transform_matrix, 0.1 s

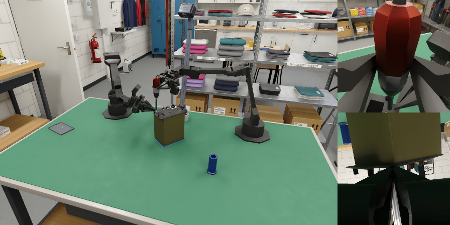R 292 -95 956, -11 96 -27, -99 -9 6, 0. L 293 -74 1089, 84 -48 -27, -49 -87 1, 33. Camera 1341 318 1507, -85 -26 -45, -29 96 0
right matrix: -0.034 -0.994 -0.106 0.292 -0.279 -0.092 0.956 -0.095 -0.960 0.062 -0.274 0.956; gripper: 0.000
left matrix: 0.235 -0.494 0.837 0.293 -0.127 -0.869 -0.478 -0.074 0.964 0.006 -0.267 1.089; gripper: 0.033

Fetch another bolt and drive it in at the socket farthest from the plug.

right matrix: -0.033 -0.994 -0.107 0.292 -0.272 -0.094 0.958 -0.099 -0.962 0.061 -0.268 0.965; gripper: 0.006
left matrix: 0.246 -0.497 0.832 0.292 -0.141 -0.868 -0.477 -0.074 0.959 0.000 -0.284 1.097; gripper: 0.022
